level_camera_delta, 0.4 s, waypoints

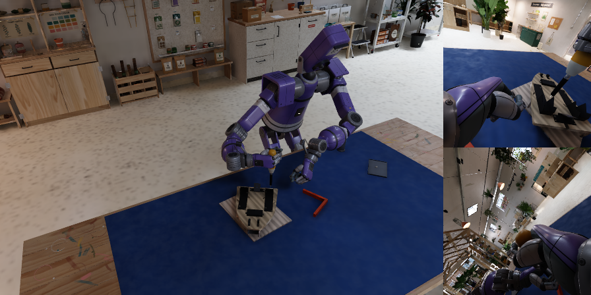R 231 811 1200, 82 -5 58, 57 -4 -82, 0, tips 36 63 103, 20 35 70, 5 34 70, -9 32 64. L 289 994 1202, -73 69 1, -12 -14 98, 0, tips 35 -65 102, 21 -42 64, 5 -40 64, -10 -38 58. Base. Camera 1104, -3 54 84, 100 5 0

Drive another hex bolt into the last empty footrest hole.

R507517503500500501500t498502499i502508486m500511492r500509490 L500500500t500499500i500500501m500500500r500500501
